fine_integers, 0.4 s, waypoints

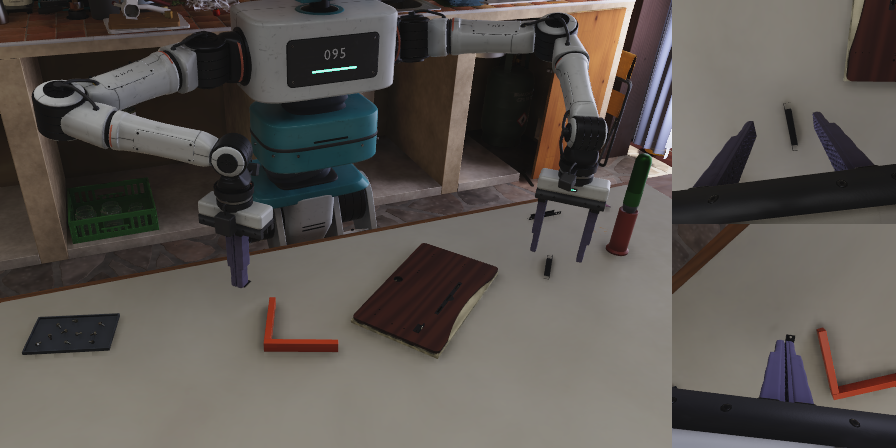R 341 -281 63, 0 -1 -100, 75 66 -1, 1. L 505 349 66, 0 0 -100, -74 -67 0, 80. Base. Camera 1288 -530 774, -77 37 -52, 42 91 2
34061,-28055,6261,12878,28637,-150,61,50499,34927,6630,28648,-12797,-36,7995,0,0,0

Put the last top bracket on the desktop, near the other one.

41754,-16133,6323,14092,28124,-6,322,51829,35454,6203,28866,-12424,44,7995,2,0,0
